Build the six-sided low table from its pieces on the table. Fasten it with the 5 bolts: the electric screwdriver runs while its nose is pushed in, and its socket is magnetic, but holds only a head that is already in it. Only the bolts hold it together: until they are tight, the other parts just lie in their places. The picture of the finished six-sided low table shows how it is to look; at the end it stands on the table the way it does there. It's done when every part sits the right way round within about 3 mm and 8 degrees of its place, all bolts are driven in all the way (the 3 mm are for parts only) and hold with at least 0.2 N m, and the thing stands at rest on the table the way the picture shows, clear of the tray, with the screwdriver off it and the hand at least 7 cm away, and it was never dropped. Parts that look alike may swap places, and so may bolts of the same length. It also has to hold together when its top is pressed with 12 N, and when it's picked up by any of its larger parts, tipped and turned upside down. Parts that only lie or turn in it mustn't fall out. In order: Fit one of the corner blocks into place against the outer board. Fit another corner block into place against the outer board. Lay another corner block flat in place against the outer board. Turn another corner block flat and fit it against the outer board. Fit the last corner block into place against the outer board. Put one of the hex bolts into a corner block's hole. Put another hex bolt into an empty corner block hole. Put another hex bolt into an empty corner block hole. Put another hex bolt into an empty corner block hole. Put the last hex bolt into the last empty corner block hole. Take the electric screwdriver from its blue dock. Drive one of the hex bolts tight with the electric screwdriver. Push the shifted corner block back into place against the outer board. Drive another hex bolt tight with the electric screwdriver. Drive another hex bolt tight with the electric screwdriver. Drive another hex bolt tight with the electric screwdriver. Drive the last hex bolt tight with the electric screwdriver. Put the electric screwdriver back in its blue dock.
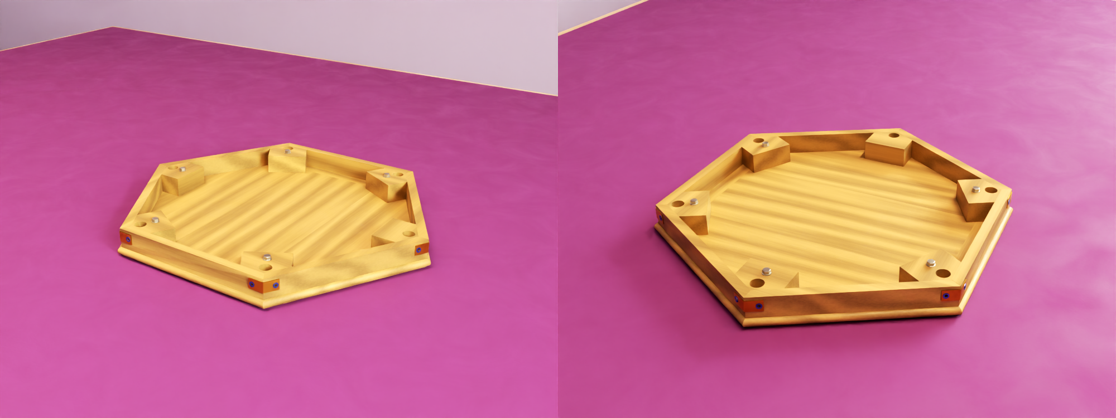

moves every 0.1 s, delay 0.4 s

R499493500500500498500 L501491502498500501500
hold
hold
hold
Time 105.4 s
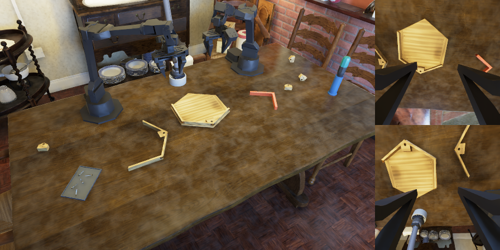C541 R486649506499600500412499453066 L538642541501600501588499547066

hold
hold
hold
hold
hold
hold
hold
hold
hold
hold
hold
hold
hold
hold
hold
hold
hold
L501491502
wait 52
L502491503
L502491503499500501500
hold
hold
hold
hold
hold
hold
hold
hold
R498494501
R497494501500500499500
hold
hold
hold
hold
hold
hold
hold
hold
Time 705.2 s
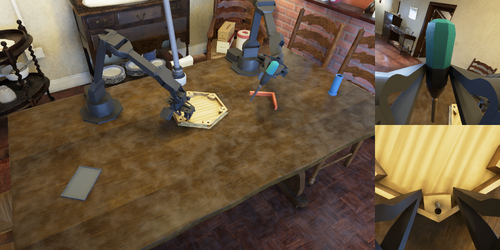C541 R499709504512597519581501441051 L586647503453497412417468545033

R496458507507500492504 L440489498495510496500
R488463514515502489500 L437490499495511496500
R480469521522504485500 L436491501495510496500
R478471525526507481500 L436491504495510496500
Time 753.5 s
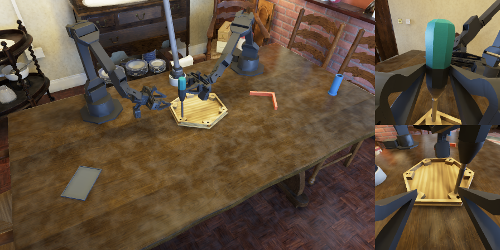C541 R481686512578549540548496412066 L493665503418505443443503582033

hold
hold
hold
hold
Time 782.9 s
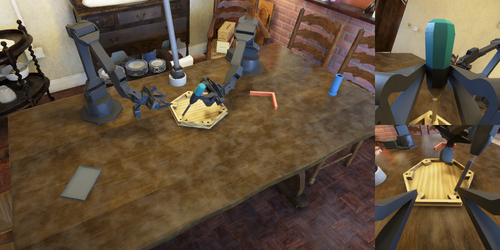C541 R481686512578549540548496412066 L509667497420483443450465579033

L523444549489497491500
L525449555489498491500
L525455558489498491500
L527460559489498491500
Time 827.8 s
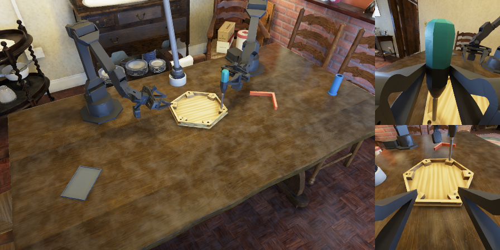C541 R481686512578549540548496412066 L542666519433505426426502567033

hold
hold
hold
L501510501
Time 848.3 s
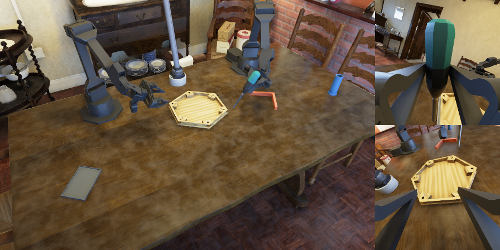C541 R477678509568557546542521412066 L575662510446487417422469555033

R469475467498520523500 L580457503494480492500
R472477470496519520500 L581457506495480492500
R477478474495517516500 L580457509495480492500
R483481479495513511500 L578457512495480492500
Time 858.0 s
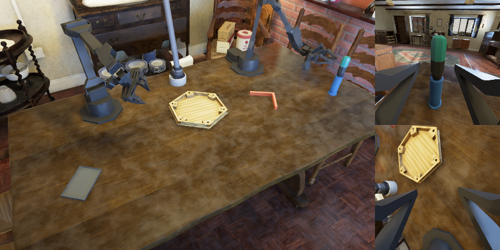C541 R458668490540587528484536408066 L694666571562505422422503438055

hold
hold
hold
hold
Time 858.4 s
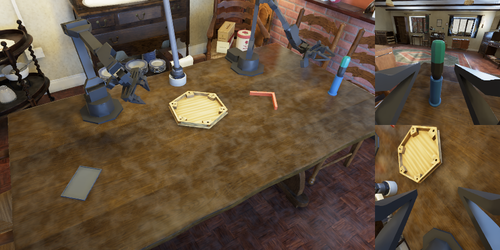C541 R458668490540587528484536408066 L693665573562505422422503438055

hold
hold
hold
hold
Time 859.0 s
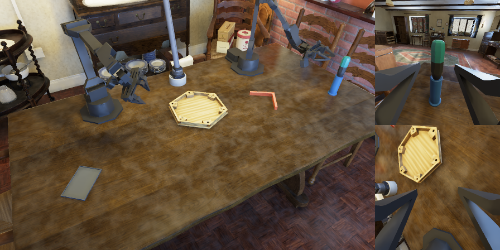C541 R458668490540587528484536408066 L693665573562505422422503438055

hold
hold
hold
hold
hold
hold
hold
hold
hold
hold
hold
hold
hold
hold
hold
hold
L499487502499499497500
done
